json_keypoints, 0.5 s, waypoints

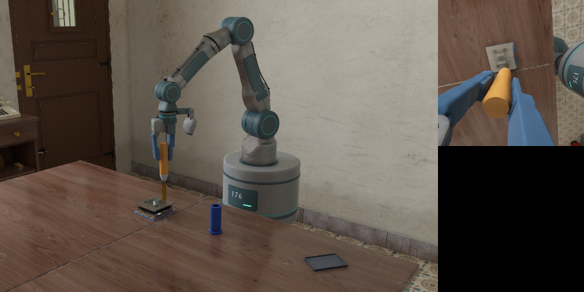R 451 -157 985, 1 -1 -100, -85 52 -1, 32. Base. Camera 1752 979 1505, -79 -55 -27, -57 82 1
{"arm": {"points": [450.0, -156.7, 1105.2, 473.3, -171.1, 985.5, 428.9, -143.7, 985.0]}, "base": [0.0, 0.0, 0.000]}

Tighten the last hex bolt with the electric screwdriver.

{"arm": {"points": [450.3, -156.3, 1101.1, 459.1, -162.7, 981.1, 442.1, -152.2, 981.0]}}
